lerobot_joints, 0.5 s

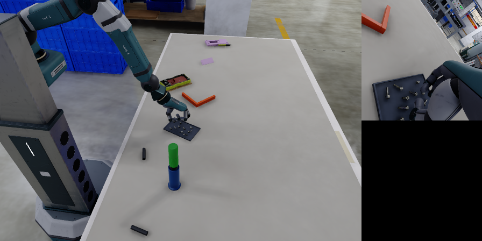R joints 90 62 95 -14 -11, 66 -606 803, -11 -2 -99, 14 -99 1, 7, tips 17 31 106, 18 62 108, 6 44 74. Torso joints 710. Base. Camera -763 -732 1551, 74 10 -66, 14 -99 0
{"j1.pos": 90.3, "j2.pos": 61.7, "j3.pos": 95.0, "j4.pos": -14.4, "j5.pos": -10.8, "grip.pos": 7, "thumb_x.pos": 17.4, "thumb_y.pos": 31.2, "thumb_z.pos": 105.9, "index_x.pos": 18.0, "index_y.pos": 62.3, "index_z.pos": 107.9, "middle_x.pos": 6.4, "middle_y.pos": 43.7, "middle_z.pos": 74.5, "t1.pos": 710.3, "forward.pos": 0.0, "left.pos": 0.0, "turn_left.pos": 0.0}

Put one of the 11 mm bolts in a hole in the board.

{"j1.pos": 89.5, "j2.pos": 64.9, "j3.pos": 94.0, "j4.pos": -18.3, "j5.pos": -14.1, "grip.pos": 8, "thumb_x.pos": 18.1, "thumb_y.pos": 31.8, "thumb_z.pos": 106.0, "index_x.pos": 18.0, "index_y.pos": 62.9, "index_z.pos": 107.9, "middle_x.pos": 6.3, "middle_y.pos": 43.7, "middle_z.pos": 74.6, "t1.pos": 710.3, "forward.pos": -0.1, "left.pos": 0.0, "turn_left.pos": 0.0}
